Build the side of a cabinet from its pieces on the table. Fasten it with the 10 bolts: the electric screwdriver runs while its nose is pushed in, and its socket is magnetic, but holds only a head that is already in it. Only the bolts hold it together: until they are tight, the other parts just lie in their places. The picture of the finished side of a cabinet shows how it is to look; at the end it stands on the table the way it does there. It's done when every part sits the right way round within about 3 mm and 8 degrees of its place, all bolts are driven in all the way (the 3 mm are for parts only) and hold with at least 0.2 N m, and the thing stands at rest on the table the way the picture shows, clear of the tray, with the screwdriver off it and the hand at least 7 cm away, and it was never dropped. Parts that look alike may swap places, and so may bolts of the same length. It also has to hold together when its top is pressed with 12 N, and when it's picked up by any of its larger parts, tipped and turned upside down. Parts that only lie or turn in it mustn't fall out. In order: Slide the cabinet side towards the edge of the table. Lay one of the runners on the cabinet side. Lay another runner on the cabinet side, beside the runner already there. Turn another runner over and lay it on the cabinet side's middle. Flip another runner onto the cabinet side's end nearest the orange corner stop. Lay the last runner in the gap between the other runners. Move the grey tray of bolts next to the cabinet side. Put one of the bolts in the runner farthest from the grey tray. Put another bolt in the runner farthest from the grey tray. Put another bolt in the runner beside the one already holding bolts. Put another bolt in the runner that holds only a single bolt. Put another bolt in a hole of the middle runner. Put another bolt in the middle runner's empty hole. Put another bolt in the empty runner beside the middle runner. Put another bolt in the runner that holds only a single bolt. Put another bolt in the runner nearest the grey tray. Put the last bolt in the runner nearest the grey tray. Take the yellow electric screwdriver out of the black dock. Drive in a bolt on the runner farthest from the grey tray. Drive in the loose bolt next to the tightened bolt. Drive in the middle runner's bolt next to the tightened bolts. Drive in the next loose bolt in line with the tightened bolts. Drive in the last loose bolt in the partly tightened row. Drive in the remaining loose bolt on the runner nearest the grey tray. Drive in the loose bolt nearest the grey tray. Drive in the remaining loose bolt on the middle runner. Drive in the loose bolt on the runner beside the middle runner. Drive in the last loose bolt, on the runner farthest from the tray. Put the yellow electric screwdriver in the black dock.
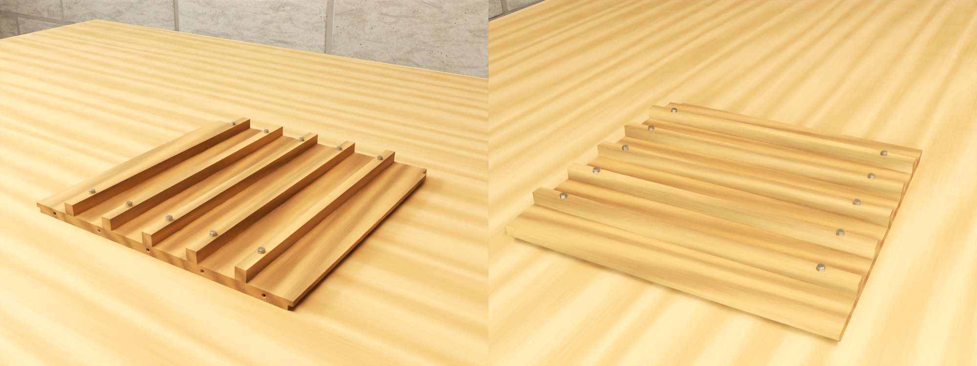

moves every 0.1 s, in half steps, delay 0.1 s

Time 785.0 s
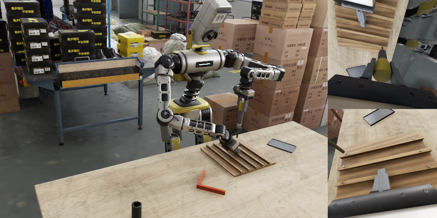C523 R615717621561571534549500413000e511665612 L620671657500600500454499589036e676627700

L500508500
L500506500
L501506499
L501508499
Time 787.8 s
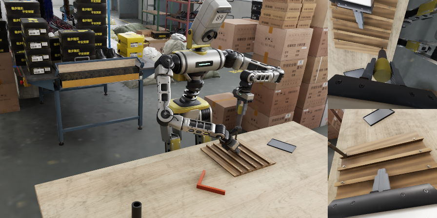C523 R615717621561571534549499413000e511665612 L619675657497600501454498589036e676629702

L507510496
hold
hold
hold
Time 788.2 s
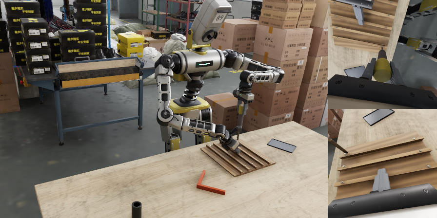C523 R615717621561571534549500413000e511665612 L621676657502600502454499589036e676629701

hold
L494502497
L496506496
L496506496
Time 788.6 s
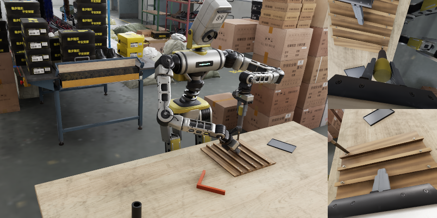C523 R615717621561572534549500413000e511665612 L621677658502600502454499589036e676630701

L496508496
hold
L494508497
L496508498
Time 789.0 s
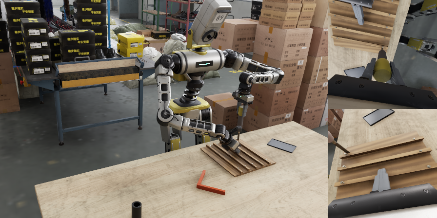C523 R615717621561571534549500413000e511665612 L621678657502600501454500589036e676630701

hold
L494508500
L494510500
hold
